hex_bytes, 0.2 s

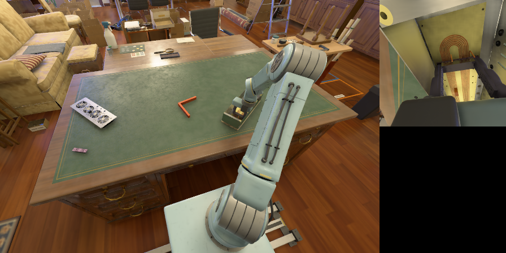R 303 620 606, -1 100 -1, -78 0 63, 52. Base. Camera 1414, 0 76 65, 100 0 0

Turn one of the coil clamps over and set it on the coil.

8008027F78008008006A2800800800
